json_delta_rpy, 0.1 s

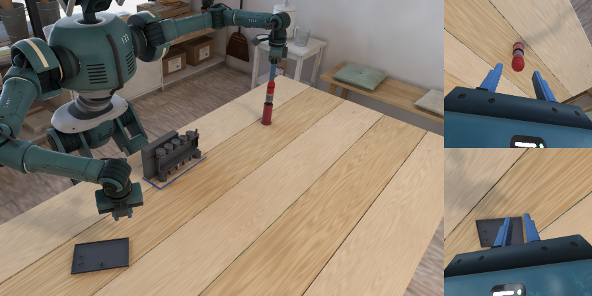R 485 -259 98, -27 16 -95, 49 87 1, 24. L 404 543 231, 0 -1 -100, -54 84 -1, 60. Base. Camera 1121 -616 850, -51 62 -60, 75 66 4

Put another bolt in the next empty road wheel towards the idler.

{"right": {"position": {"x": 3.9, "y": -21.5, "z": -5.9}, "rotation": {"roll": -2.0, "pitch": -3.4, "yaw": 0.0}}}
